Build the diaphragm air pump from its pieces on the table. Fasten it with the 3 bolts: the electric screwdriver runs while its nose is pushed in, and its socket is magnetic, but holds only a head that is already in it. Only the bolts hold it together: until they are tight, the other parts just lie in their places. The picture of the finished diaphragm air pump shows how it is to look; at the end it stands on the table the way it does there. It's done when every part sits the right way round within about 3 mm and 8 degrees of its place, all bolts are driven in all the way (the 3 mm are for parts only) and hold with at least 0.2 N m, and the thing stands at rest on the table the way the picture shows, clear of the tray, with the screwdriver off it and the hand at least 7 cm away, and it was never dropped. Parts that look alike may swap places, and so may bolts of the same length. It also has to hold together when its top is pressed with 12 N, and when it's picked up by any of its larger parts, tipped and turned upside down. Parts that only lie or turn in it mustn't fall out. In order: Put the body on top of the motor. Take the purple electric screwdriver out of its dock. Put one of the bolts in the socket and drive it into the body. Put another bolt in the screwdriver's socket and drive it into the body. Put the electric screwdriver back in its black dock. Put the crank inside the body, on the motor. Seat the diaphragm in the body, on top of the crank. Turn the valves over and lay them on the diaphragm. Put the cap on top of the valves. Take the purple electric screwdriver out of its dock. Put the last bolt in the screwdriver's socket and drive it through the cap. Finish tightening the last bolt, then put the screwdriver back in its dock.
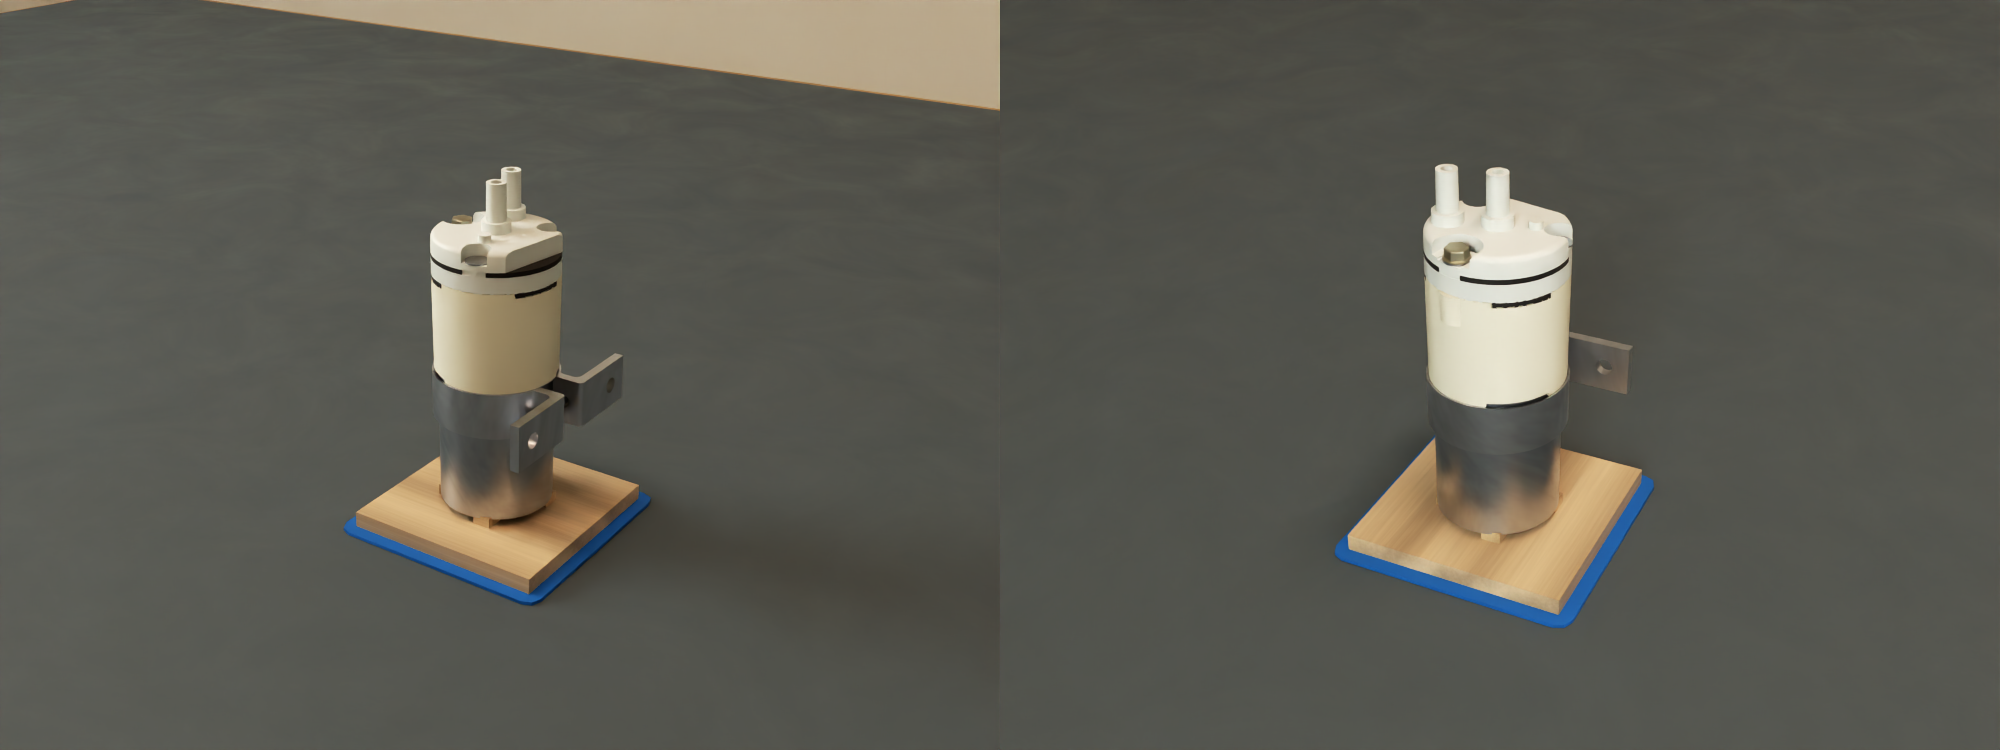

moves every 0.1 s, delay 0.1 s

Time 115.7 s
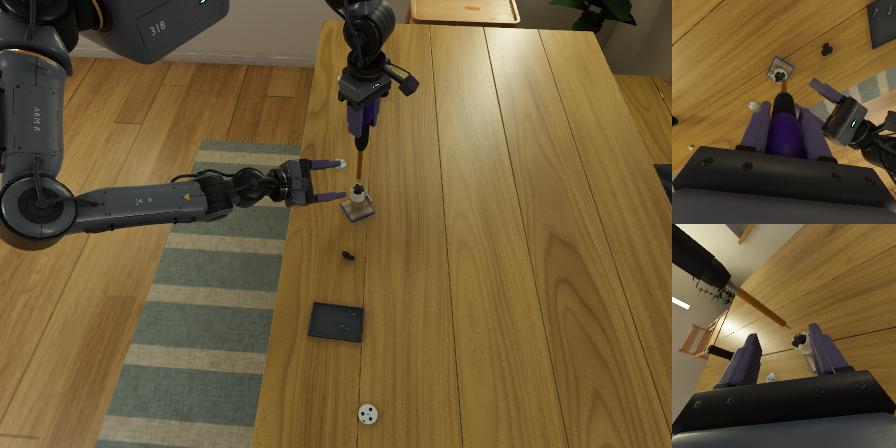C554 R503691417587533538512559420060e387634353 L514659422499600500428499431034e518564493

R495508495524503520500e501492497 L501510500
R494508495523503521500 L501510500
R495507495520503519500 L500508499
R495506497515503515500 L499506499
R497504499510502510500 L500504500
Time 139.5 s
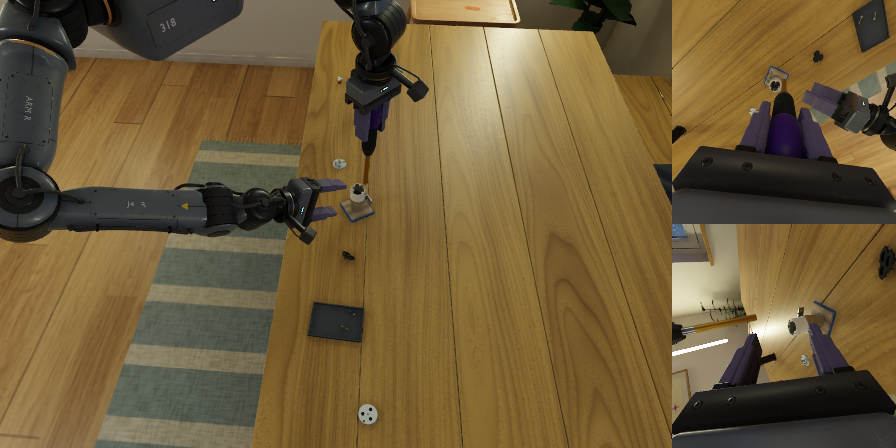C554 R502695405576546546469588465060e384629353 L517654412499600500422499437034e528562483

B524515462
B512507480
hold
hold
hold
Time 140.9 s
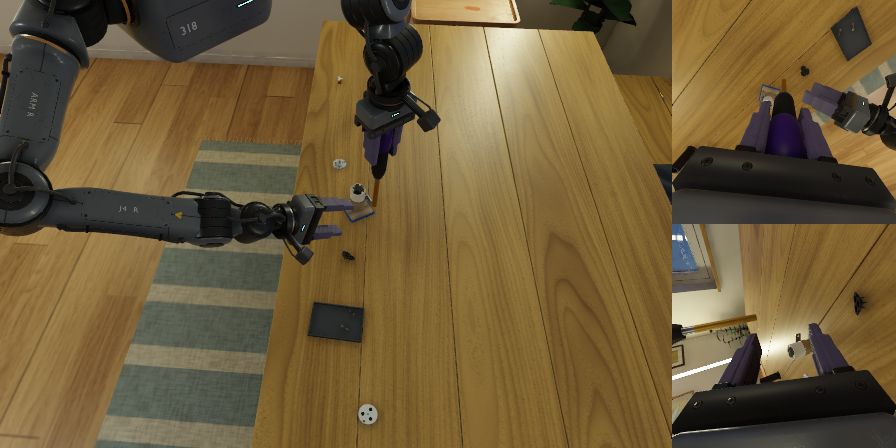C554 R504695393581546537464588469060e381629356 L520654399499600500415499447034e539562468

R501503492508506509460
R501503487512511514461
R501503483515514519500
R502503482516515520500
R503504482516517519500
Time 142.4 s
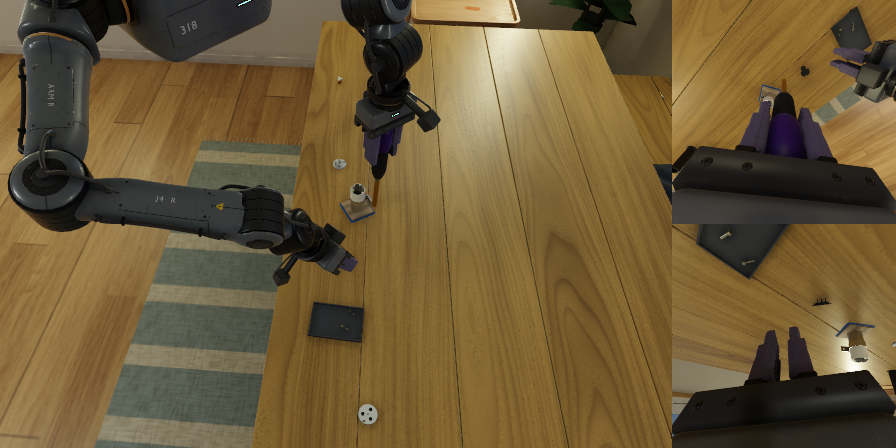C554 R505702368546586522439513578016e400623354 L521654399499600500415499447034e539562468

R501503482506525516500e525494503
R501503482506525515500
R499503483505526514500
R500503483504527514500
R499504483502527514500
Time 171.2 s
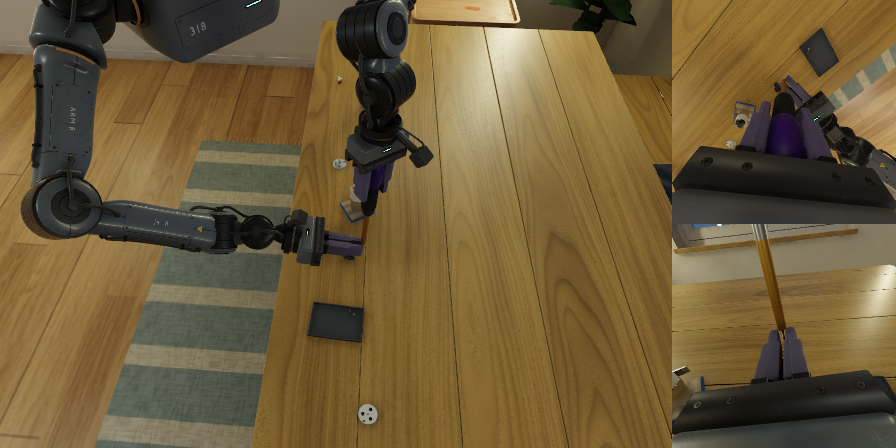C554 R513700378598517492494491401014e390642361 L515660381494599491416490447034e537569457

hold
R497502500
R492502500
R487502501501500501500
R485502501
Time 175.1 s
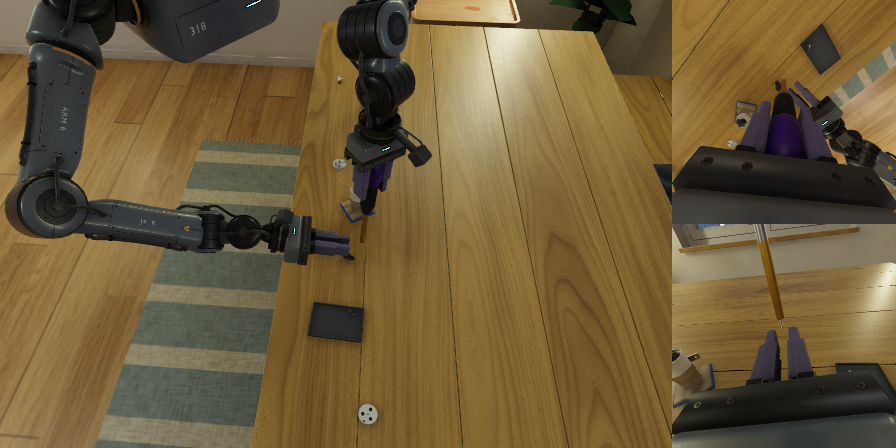C554 R506701380598517494496491400014e384641361 L515660384494599492415491449034e538569459

R486501525497488498533 L499497545503510498500
R486502527497487498500 L499497548503511498500
R487502526497487497500 L499496549503511498500
R487501526497487497500e500496498 L498495550503511498500e513488529
R485500527496487497500 L498498548503510499500
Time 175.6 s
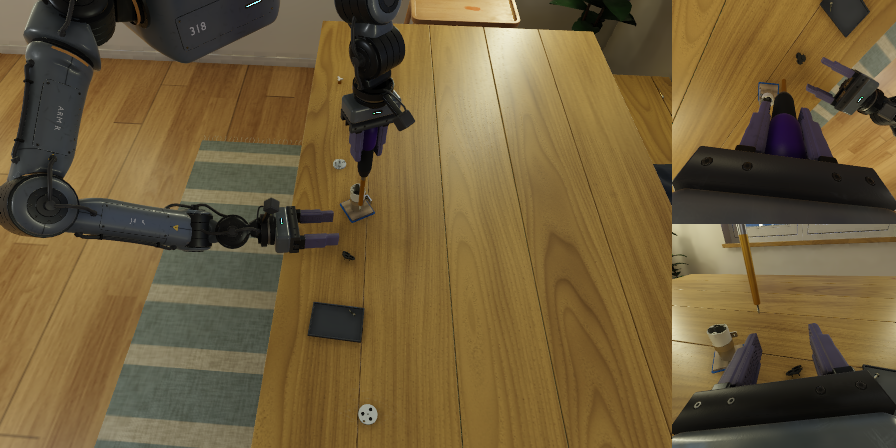C554 R498702393598514515517485403060e381640361 L514659408497600496406496465034e548564473

R484500527496488497500 L498502541503508499500
R484501528497488497500 L498508531502506499500
R484500528498487496500 L498515517501504499500
R485501525498488496500 L499517507501502500500
R488502519498491497500 L499514502e500505495
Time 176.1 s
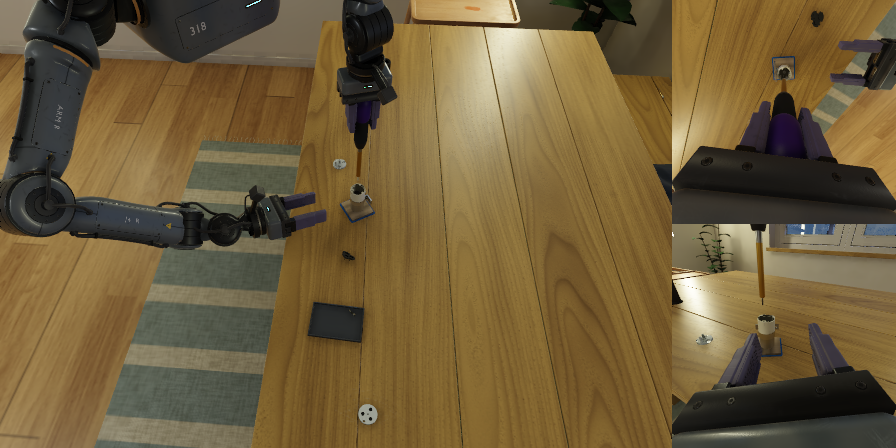C554 R489702410592509539540477411060e381638360 L513664427499600500402499479034e554564482

R492501513498494498500 L500510501
R497500506499497499500 L500504500
hold
hold
R500500500
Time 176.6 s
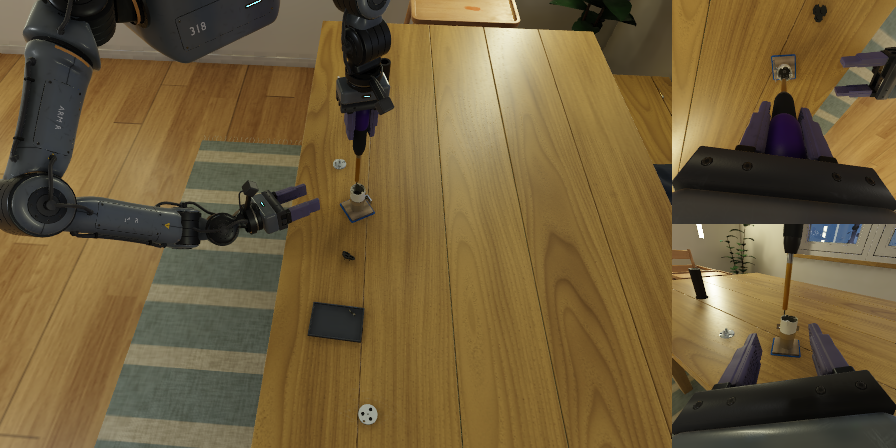C554 R486702415589508546546474415060e381638360 L513667428499600500402499479034e554565481

hold
hold
hold
hold
hold
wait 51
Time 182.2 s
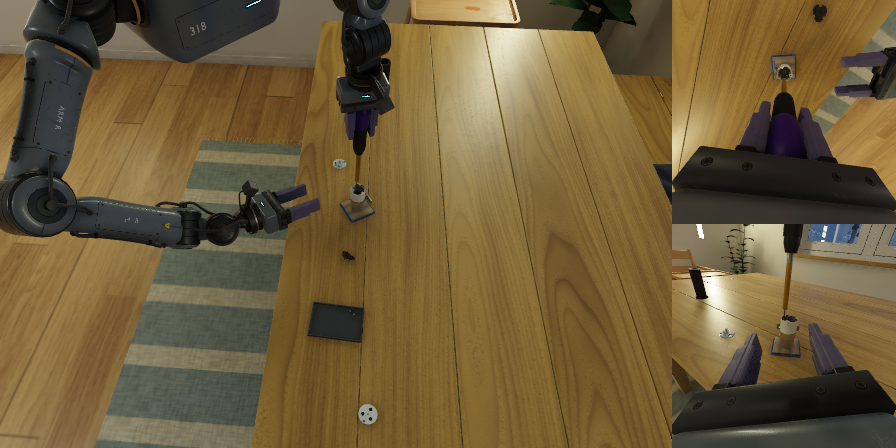C554 R486702415589508546546474415060e381638360 L513667428499600500402499479034e554565481

hold
hold
hold
hold
hold
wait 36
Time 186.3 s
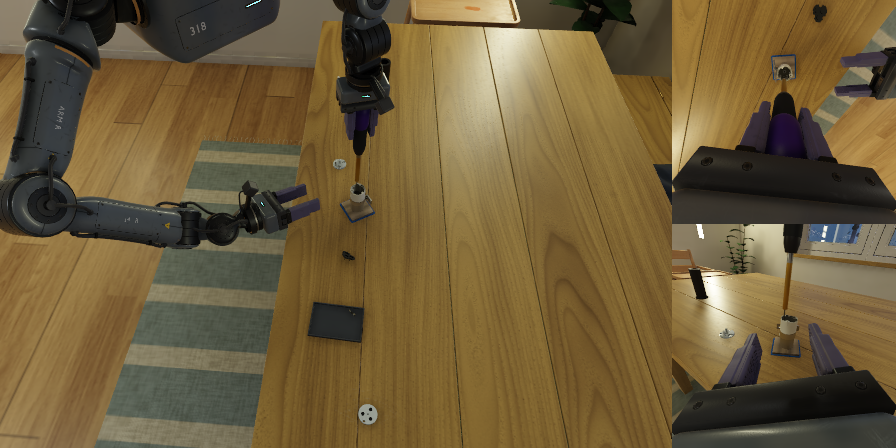C554 R486702415589508546546474415060e381638360 L513667428499600500402499479034e554565481

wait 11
R500501500 L500500500
R500507500 L500506500
R500514500e500515500 L500514500e500515500
R500519500e499521498 L500519500e499522502
R500519500e498521497 L500518500e499521503
R501513499 L500511500
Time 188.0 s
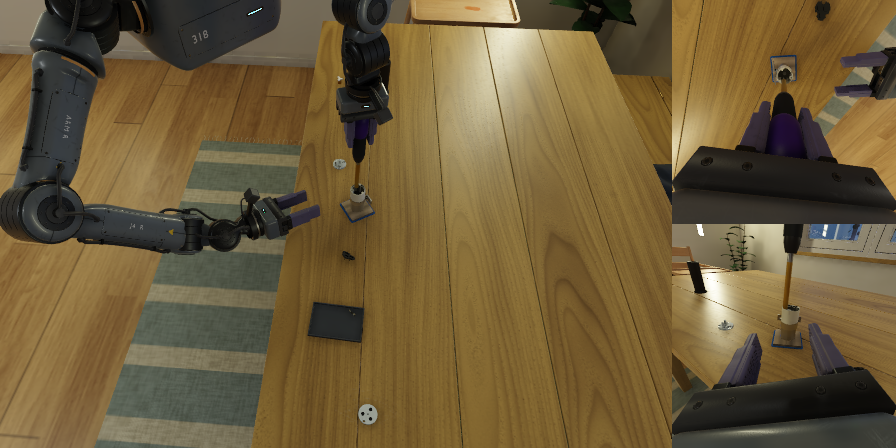C554 R486709415589508546546474415060e381644361 L513674428499600501402499479034e554571480

L500507501
L500502500
hold
hold
hold
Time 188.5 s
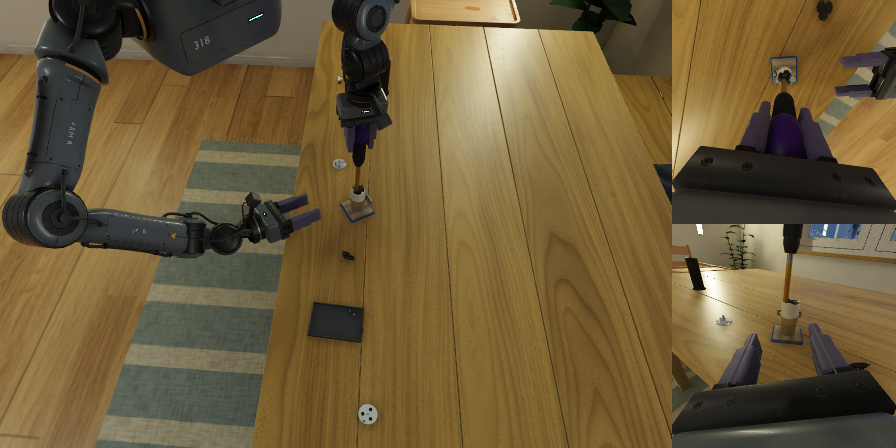C554 R486712415589508546546474415060e381647361 L513676428499600500402499479034e554574480

hold
L500502500
L500505500
L500506500
hold
L499504501
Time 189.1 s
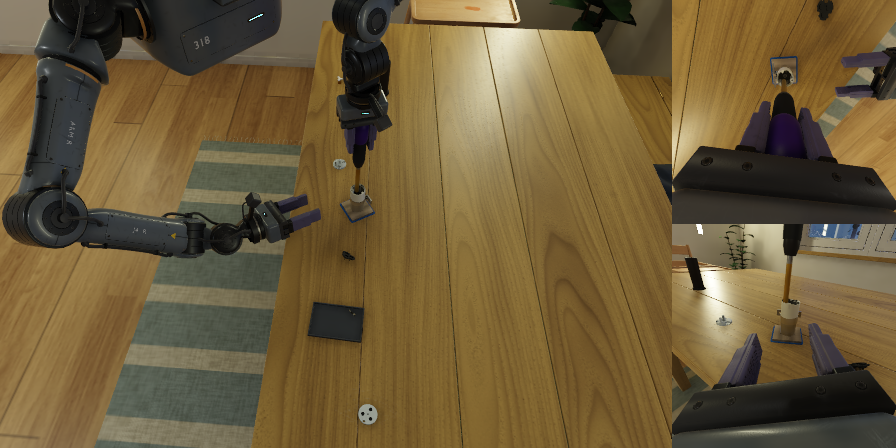C554 R486712415589508546546474415060e381647361 L513678428499600501402499479034e554575480

L499504501
R499500501
L500505501
hold
hold
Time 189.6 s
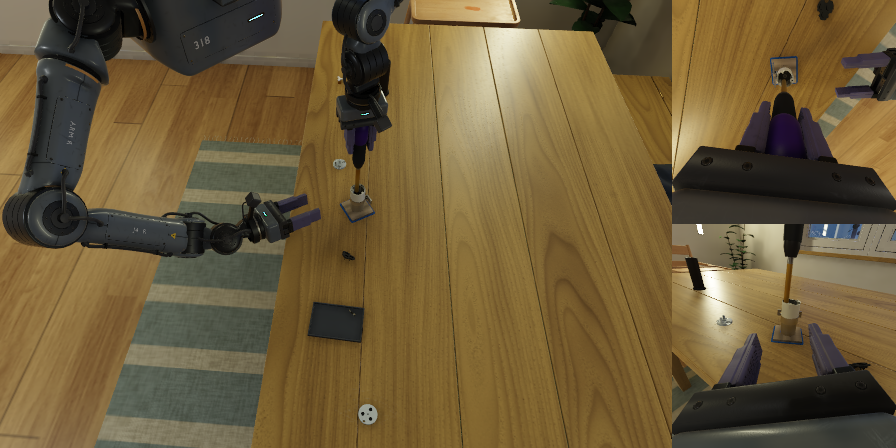C554 R486712415589508546546474415060e381647361 L513678428499600501402499479034e554575479

hold
hold
L499505501
hold
hold
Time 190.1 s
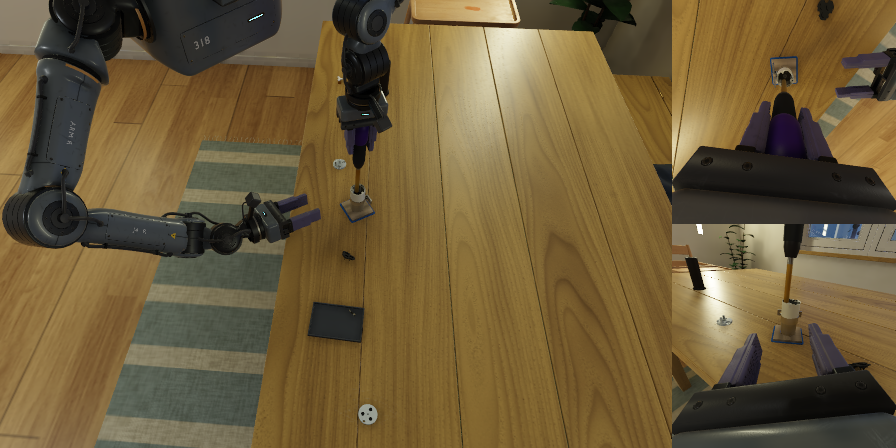C554 R486712415589508546546474415060e381647361 L513678428499600501402499479034e554575479

hold
L500505501
hold
hold
L499505501
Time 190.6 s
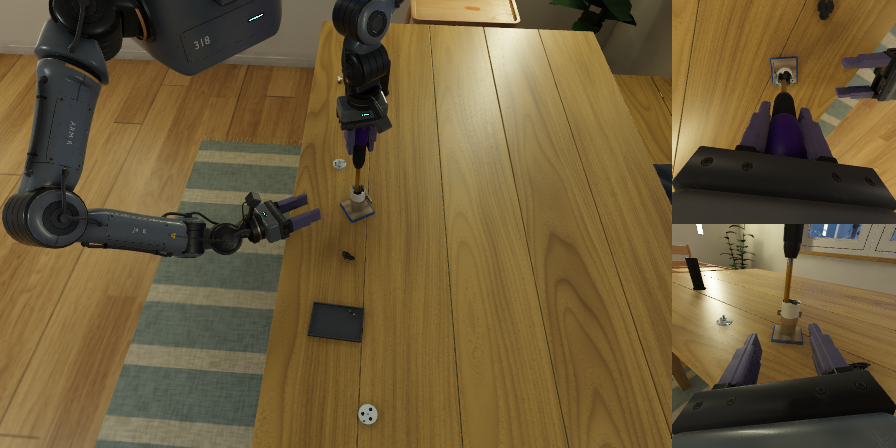C554 R486712415589508546546474415060e381647361 L513678428499600501402499479034e554575479

hold
hold
L500505501
hold
L499506501
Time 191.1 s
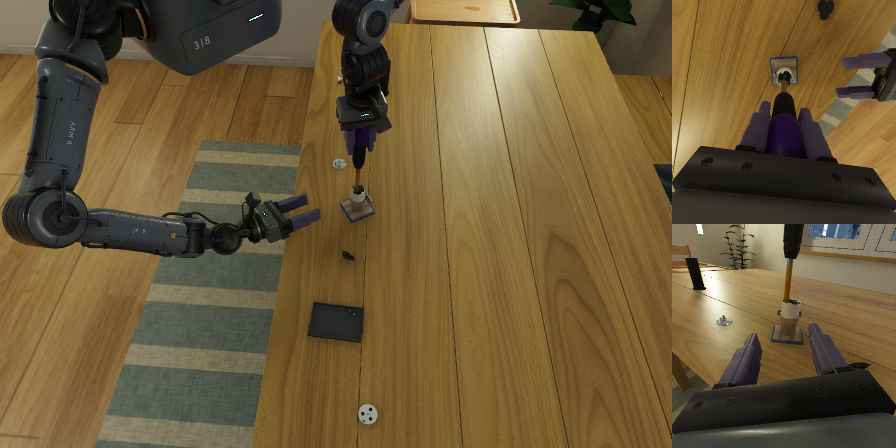C554 R486712415589508546546474415060e381647361 L513678428499600501402499479034e554575479

hold
hold
L500505501
hold
hold
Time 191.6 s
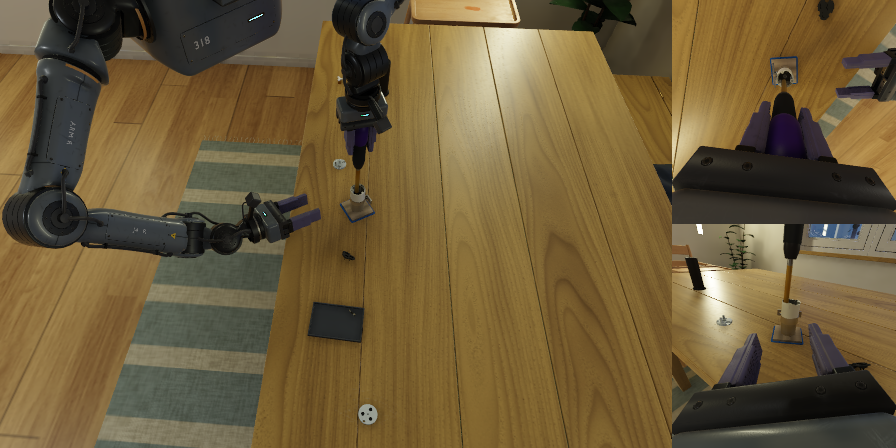C554 R486712415589508546546474415060e381647361 L513678428499600501402499479034e554575479

L499506501
hold
hold
hold
hold
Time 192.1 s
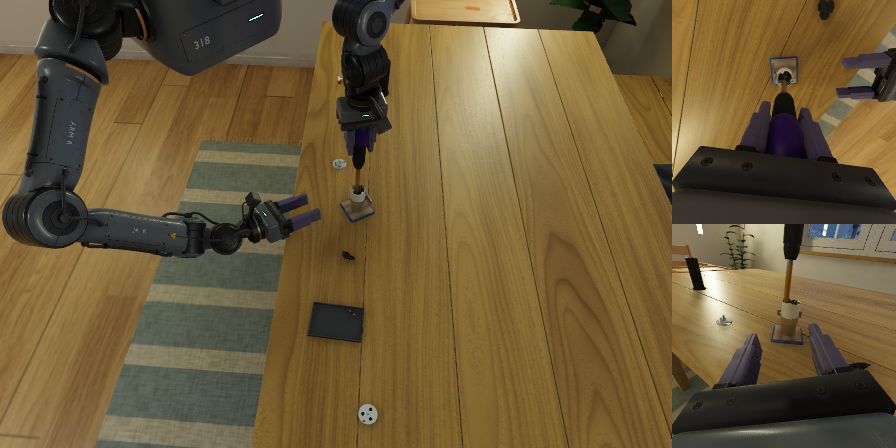C554 R486712415589508546546474415060e381647361 L513679428499600501402499479034e554575479

hold
hold
hold
hold
hold
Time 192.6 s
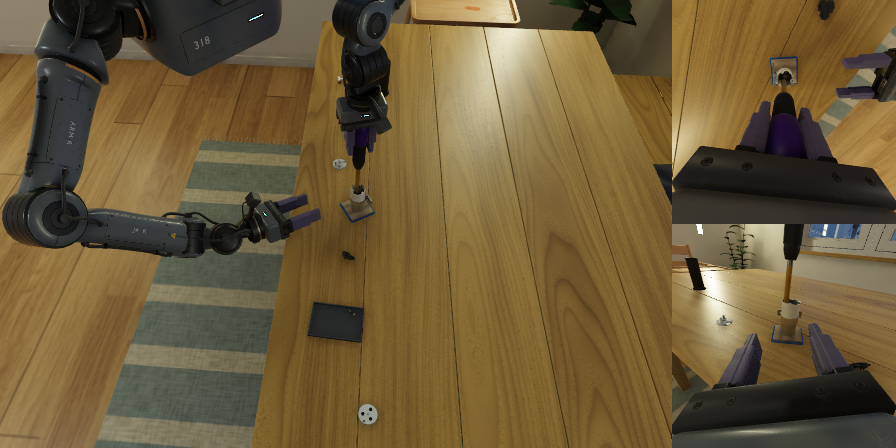C554 R486712415589508546546474415060e381647361 L513679428499600501402499479034e554575479

L500506501
hold
hold
L499505501
hold
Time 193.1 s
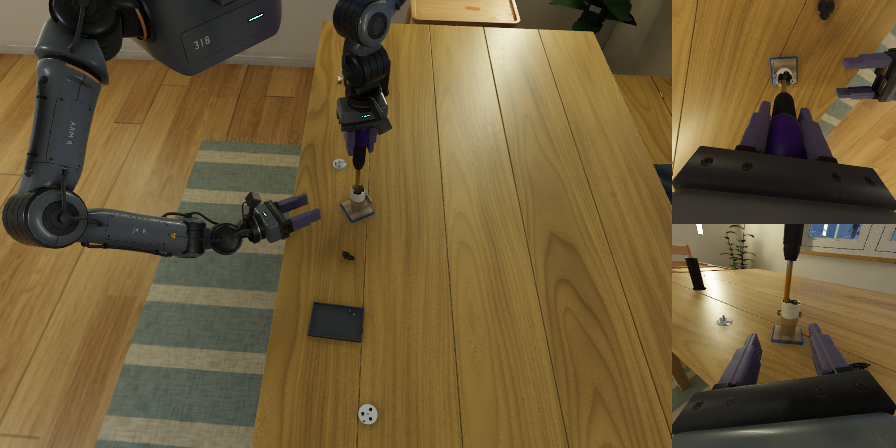C554 R486712415589508546546474415060e381647361 L513679428499600501402499479034e554576479

hold
L499506501
hold
hold
hold
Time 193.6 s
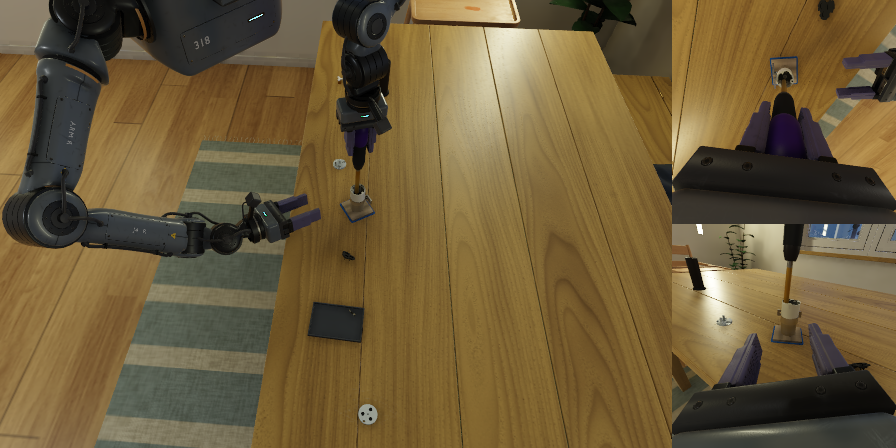C554 R486712415589508546546474415060e381647361 L513679428499600501402499479034e554576479

L500505501
hold
hold
L499506501
hold
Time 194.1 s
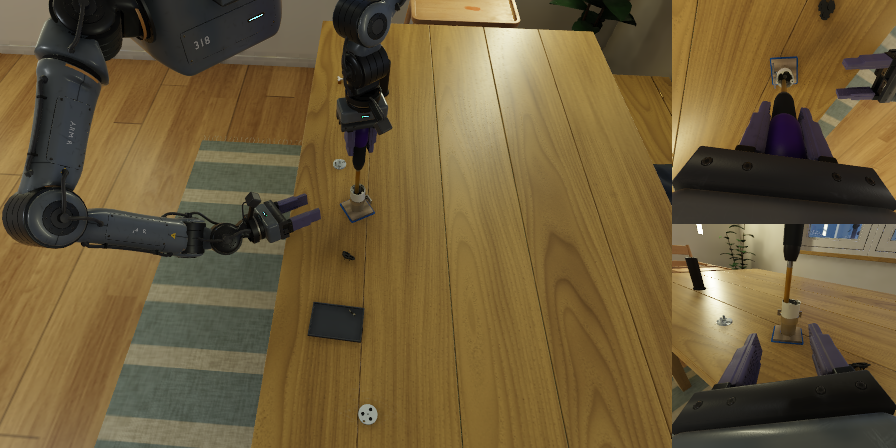C554 R486712415589508546546474415060e381647361 L513679428499600501402499479034e554576479

hold
hold
L499505501
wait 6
R500499500
R500494500 L500500501
R499486500e500486500 L500491501e501489499
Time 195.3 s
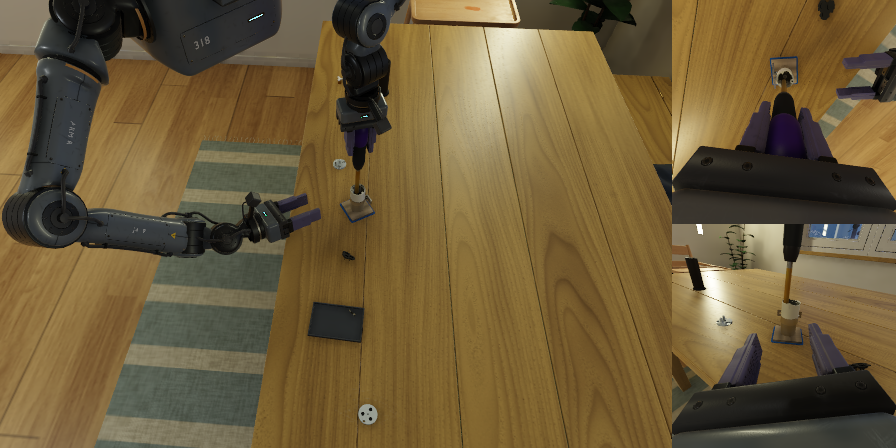C554 R486711415589508546546474415060e381647361 L513679428499600501402499479034e554576479

R499480500e501477501 L500482500e501480498
R501477499e502475502 L500477500e501476497
R501481500e501479503 L500479500e501479498
R500487501e501485503 L500485500e501485498
hold
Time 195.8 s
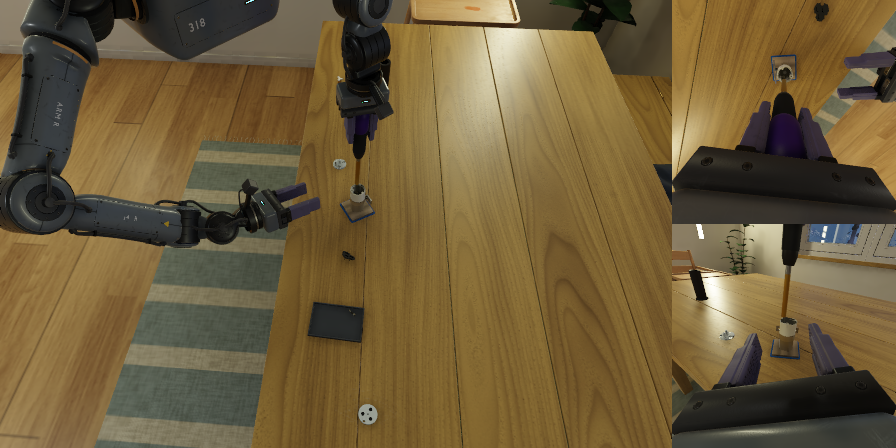C554 R486700415589508546546474415060e381637360 L513669428499600501402499479034e554566479

R500499500
hold
hold
hold
hold
L500499500
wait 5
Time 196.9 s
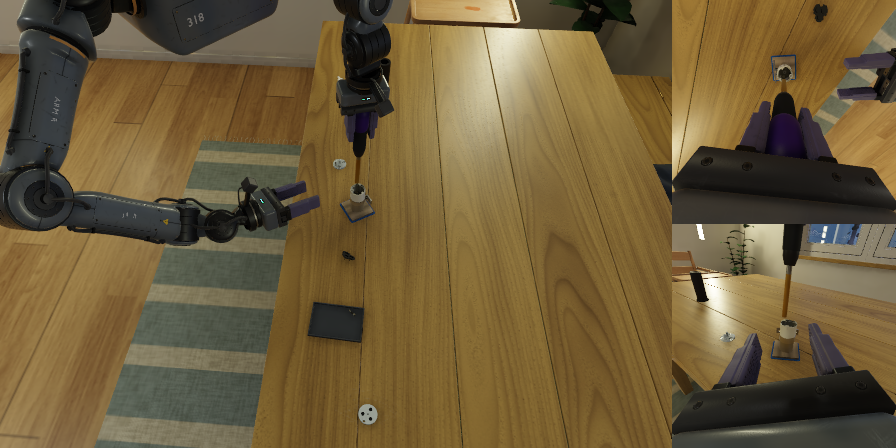C554 R486700415589508546546474415060e381635361 L513669428499600500402499479034e555565479

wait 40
L500497500
L499484500
L498471499
L499466499
L500468500
L500480501
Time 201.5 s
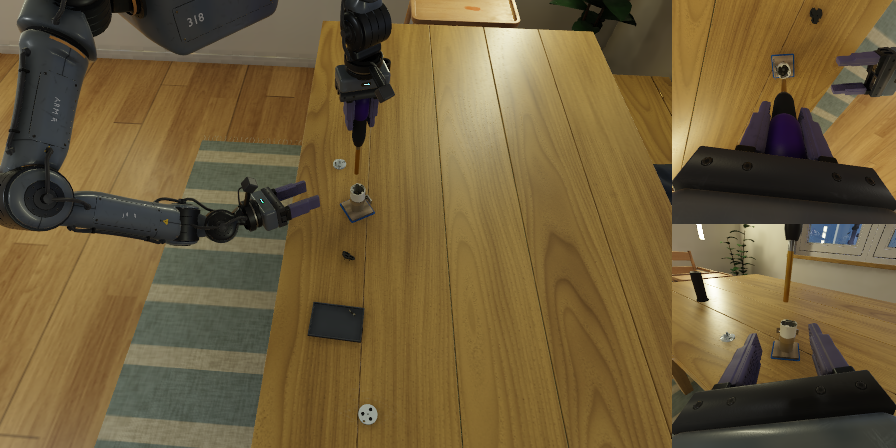C554 R486700415589508546546474415060e381635361 L512659428499600500402499479034e554559482

L500493500
Le498497500
hold
hold
hold
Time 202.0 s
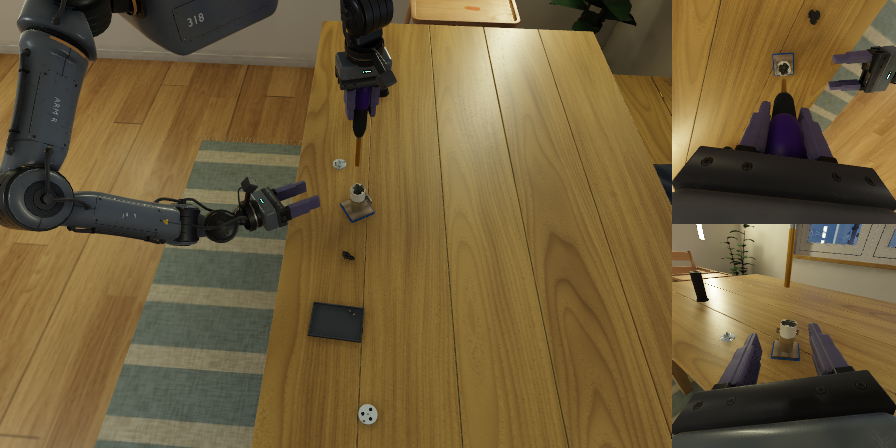C554 R486700415589508546546474415060e381635361 L513654428499600501402499479034e553556484

B495502507
B486505521
B476507537
B467510550
B460512560
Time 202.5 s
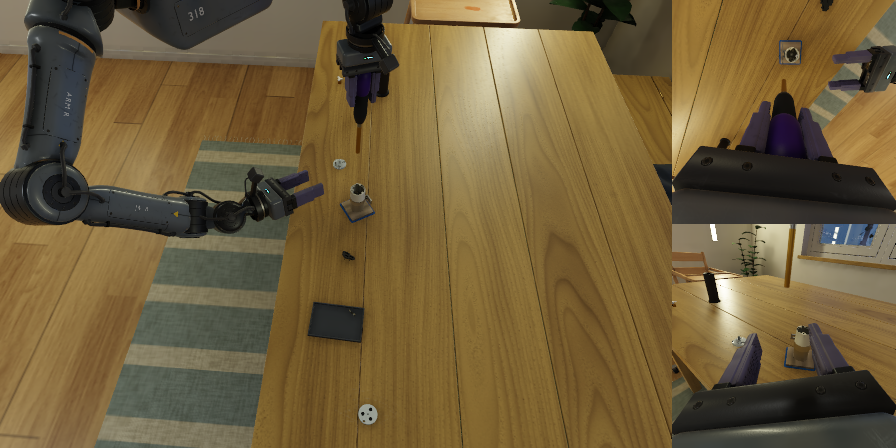C554 R488700426585508553553474419060e386635363 L514654441499600500404499471034e550556496

B456513566
B454512568
B456512566
B460511560
B466510551
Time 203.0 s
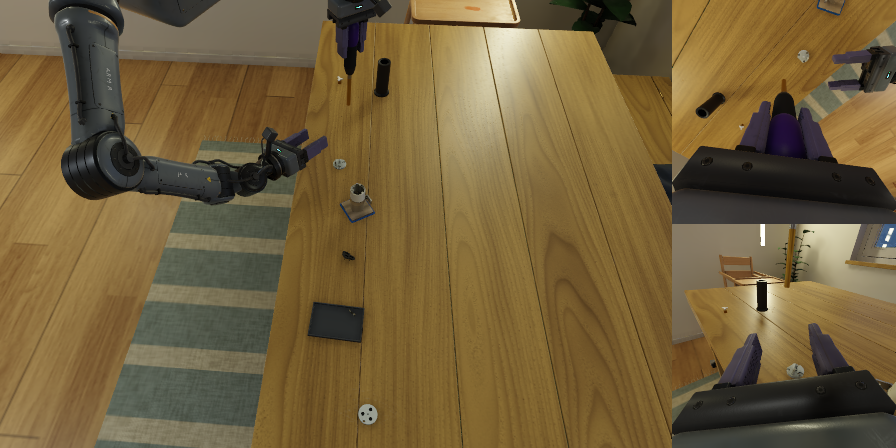C554 R488700464569508572571474435060e405635377 L509654485499600500414499448034e531556546

B475508539
B485505524
B494502509
hold
hold
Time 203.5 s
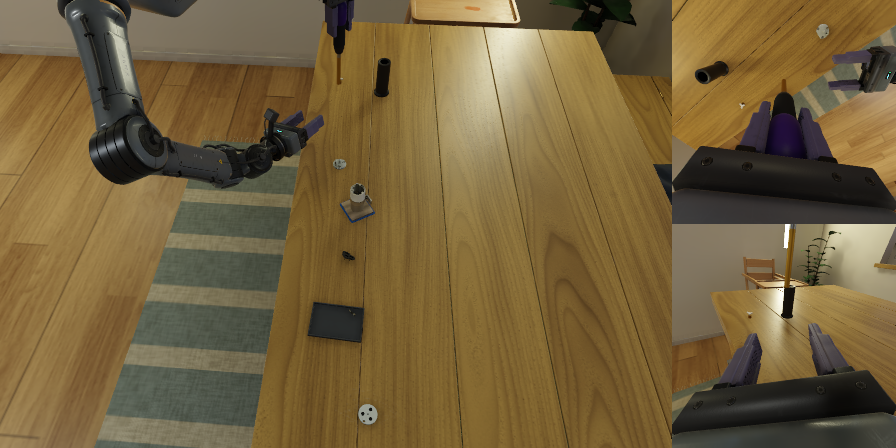C554 R485700479561508579578474442060e413635386 L504654502499600500420499440034e517556570

hold
hold
hold
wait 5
L505500505500495500500
L512500512500489500500
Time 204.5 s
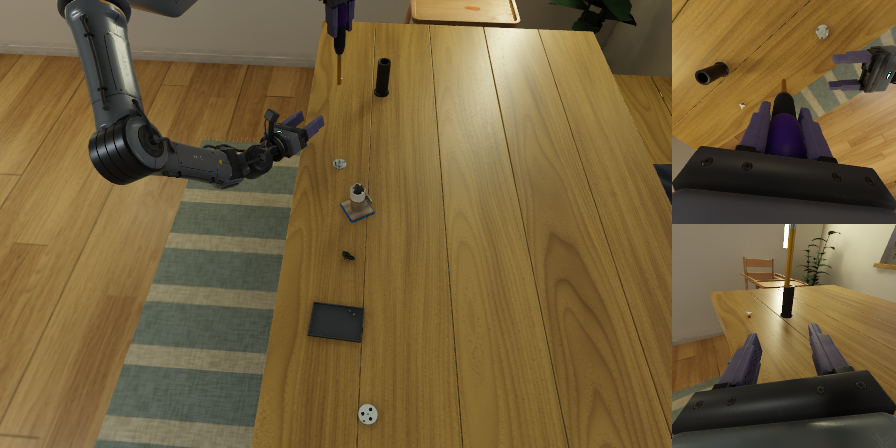C554 R485700479561508579577474442060e413635386 L504654502499600500421499439034e517556569

L519501522500482500500
L525503531500475500500
L530503535500471500500
L533503535501471500500e497508535
L533503534501471499500
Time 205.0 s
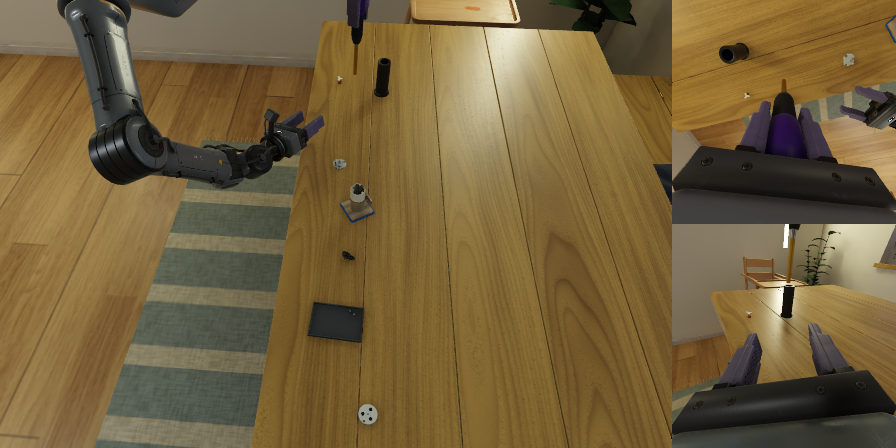C554 R485700479561508579577474442060e413635386 L517655517499600499454499411034e518561585

L531503534500471499500
L530503535500471500500
L530502535500471500500e493508527
L526501530500475499500
L521501523500482499500
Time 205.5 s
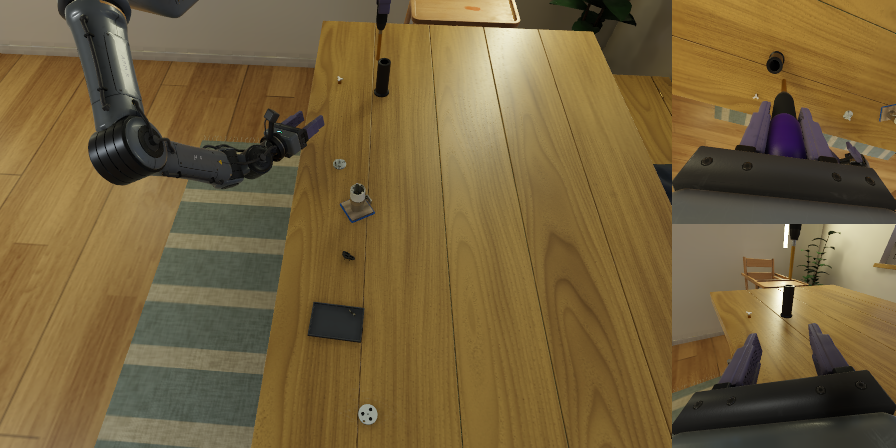C554 R485700479561508579577474442060e413635385 L534657536499600499508499400034e515566602

L513501514501489500500
hold
hold
L500499500
hold
hold
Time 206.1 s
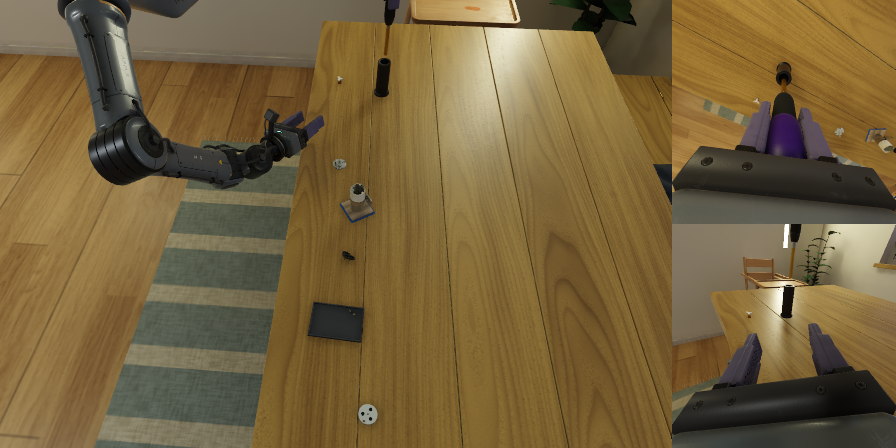C554 R485700479561508579577474442060e413635385 L539658541500600500521500402034e514568606

hold
L500501500
L499505500
L499511500499500500500
L499516500
L499522500
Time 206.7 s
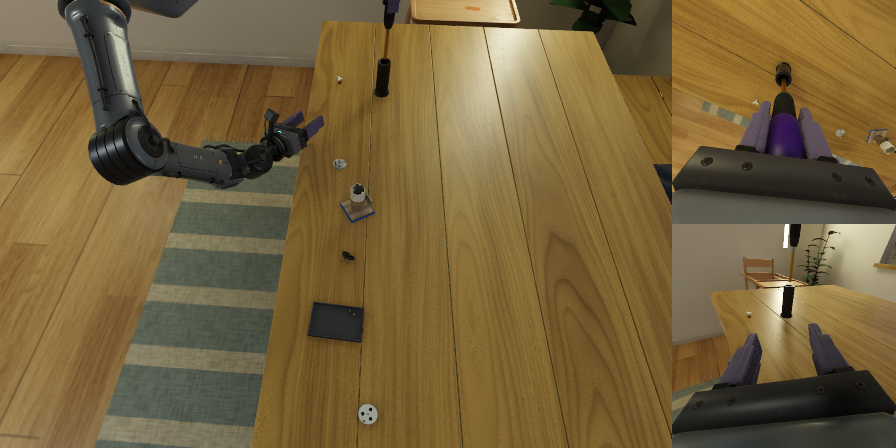C554 R485700479561508579577474442060e413635385 L539662541500600499521499402034e514569606

L500527501e505509496
L500530502
L500531501
L500531501
L501529500e506519497
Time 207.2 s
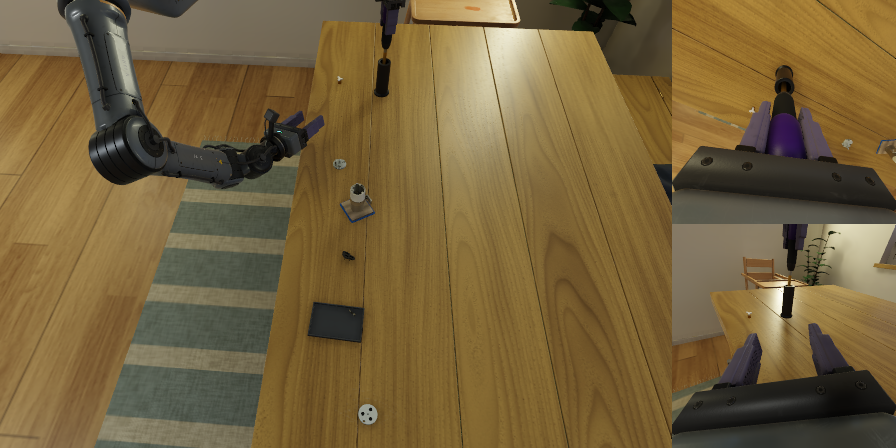C554 R485700479561508579577474442060e413635386 L538678541500600499521499402034e517576605

L501524499
L500518500
L499512500
L499508500
L500504500
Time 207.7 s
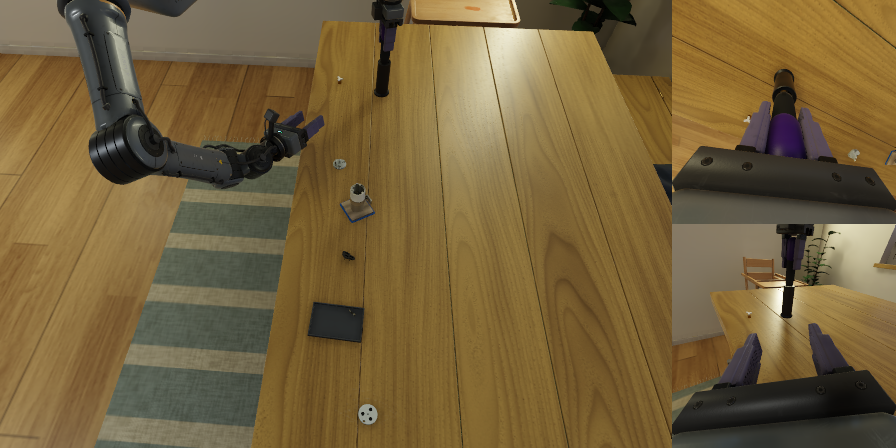C554 R485700479561508579577474442060e413635386 L538689541500600499521499402034e520583603

hold
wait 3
L500500501500500500518
hold
hold
hold
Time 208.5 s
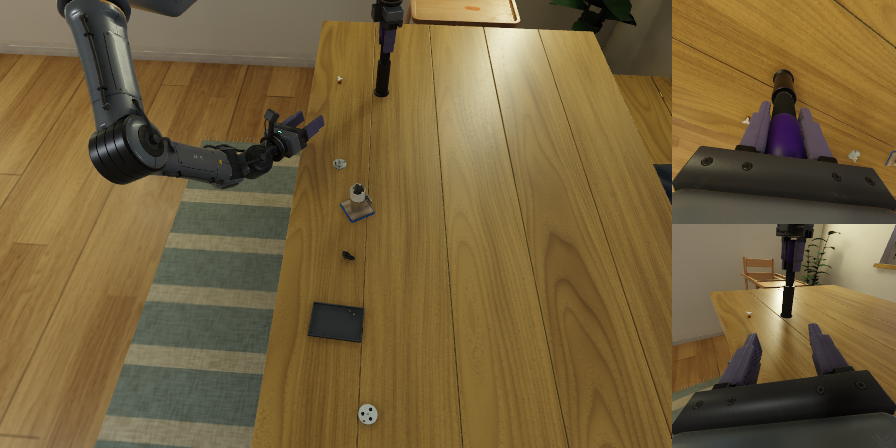C554 R485700479561508579577474442060e413635386 L539690541500600498521498402038e520584603

hold
hold
L499499500
L499492500
L499483500
L500473501
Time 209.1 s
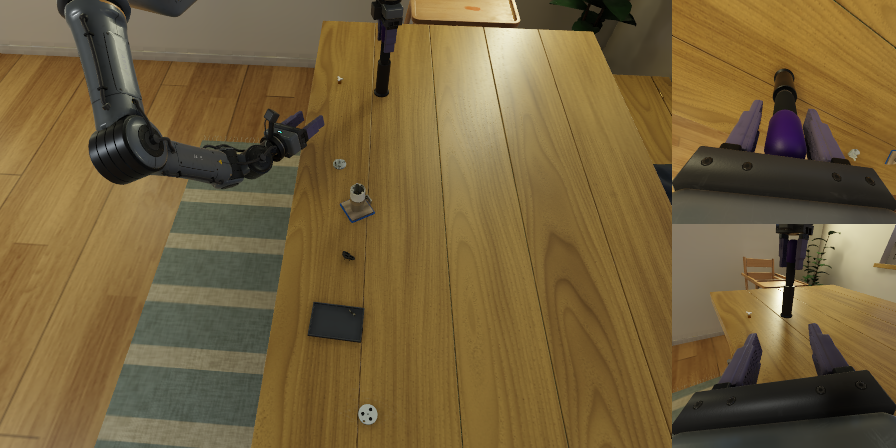C554 R485700479561508579577474442060e413635386 L538688541500600498521498402052e519584603

L501466500
L501462500
L501462500
L500462500
L499464500
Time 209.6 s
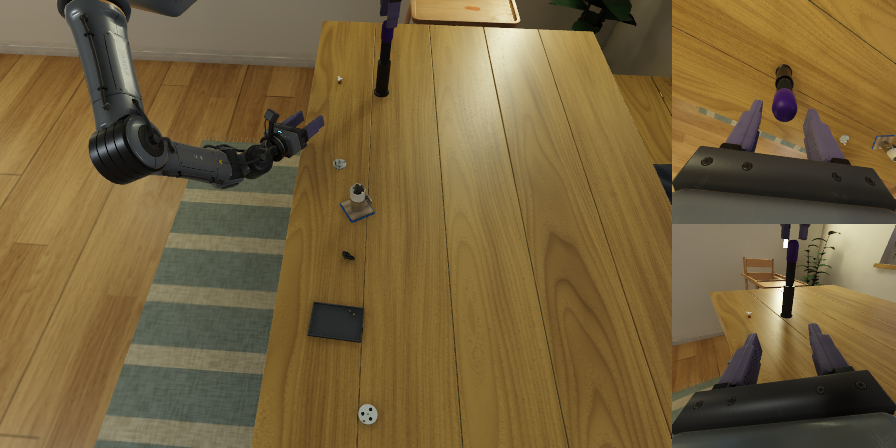C554 R485700479561508579577474442060e413635386 L539668541500600498521498402052e516576607

L500472500e494481500
L500481499e494480497
L500491499
hold
L500500500
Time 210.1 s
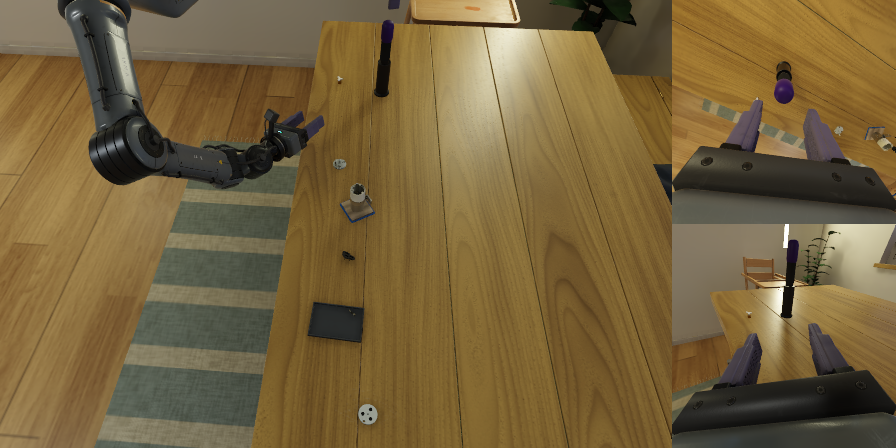C554 R485700479561508579577474442060e413635386 L538657541500600498521498402052e513568608

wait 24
L500499500500500500467
L497491502500503500500
L493480503500507500500
L489469505500513500500e487478506
L484464507500519501500
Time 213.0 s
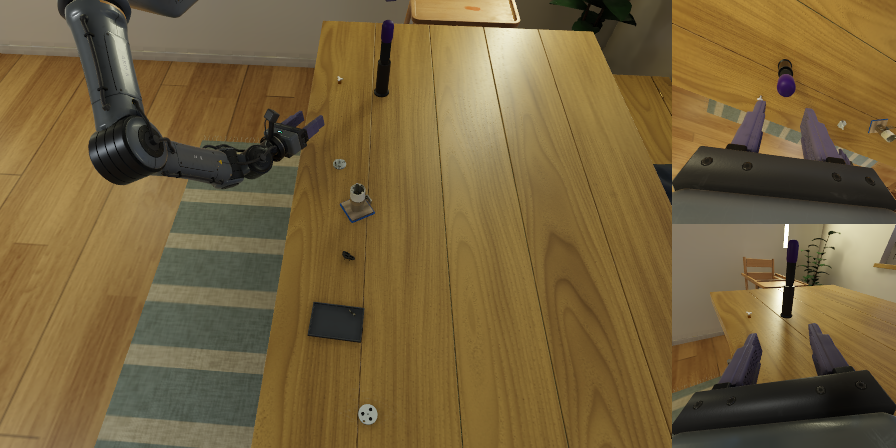C554 R485700479561508579578474442060e413635386 L536651542500600498513498401038e512566609

L478479509500524501500e485488513
L472503512500527502500
L470524513499529502500
L471536512499530501500
L471540510499529501500
